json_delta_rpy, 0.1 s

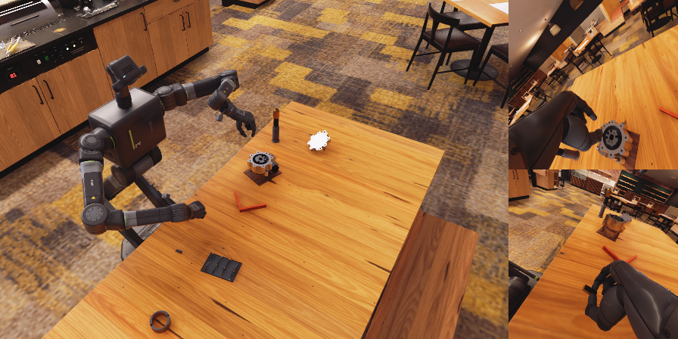R 406 -87 70, -31 10 -94, 16 99 5, 1, tips 17 35 106, 19 56 108, 7 45 63, -10 43 56, -22 42 51. L 463 290 307, 13 10 -99, -87 -47 -16, 9, tips 15 -30 124, 16 -64 126, 7 -44 74, -10 -40 66, -21 -39 59. Base. Camera 1280 -867 1383, -42 61 -67, 84 55 -2

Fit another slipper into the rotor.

{"right": {"position": {"x": 0.3, "y": -1.4, "z": 3.3}, "rotation": {"roll": 0.3, "pitch": 2.7, "yaw": -2.9}, "grip": 0.00}, "left": {"position": {"x": -0.7, "y": -8.1, "z": 17.0}, "rotation": {"roll": 0.5, "pitch": -1.5, "yaw": -3.3}}}
